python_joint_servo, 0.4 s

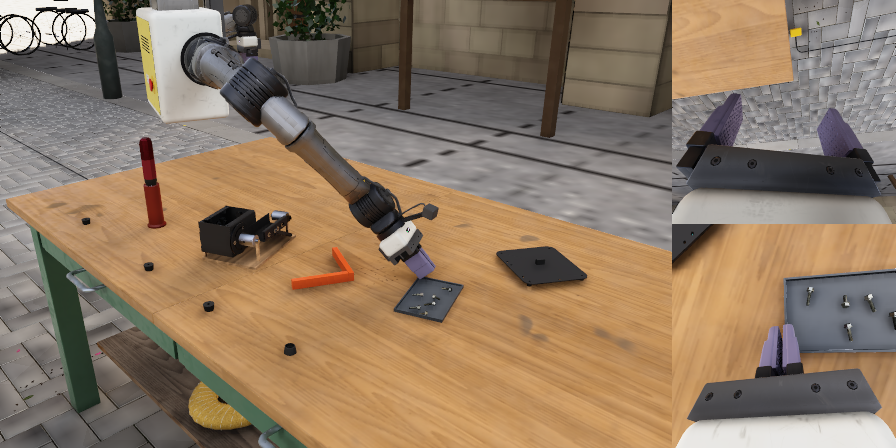R joints 64 95 -112 85 21 -20 -82, 324 -778 786, 48 -47 -74, -69 -73 2, 3. L joints -9 77 31 130 93 -115 36, 312 453 1048, 0 0 -100, 0 100 0, 94. Torso joints 299. Base. Camera -281 -1734 1363, 36 85 -39, 92 -40 -2
right.servo_j([1.122, 1.659, -1.956, 1.488, 0.372, -0.357, -1.425])
right.gripper.move(0.003)
left.servo_j([-0.165, 1.340, 0.543, 2.263, 1.630, -2.002, 0.624])
left.gripper.move(0.094)
torso.move(0.299)
base.move(0.000, 0.000, 0.000)

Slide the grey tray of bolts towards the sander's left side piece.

right.servo_j([1.133, 1.689, -1.947, 1.643, 0.277, -0.396, -1.409])
right.gripper.move(0.000)
left.servo_j([-0.158, 1.351, 0.548, 2.258, 1.644, -2.006, 0.626])
torso.move(0.294)
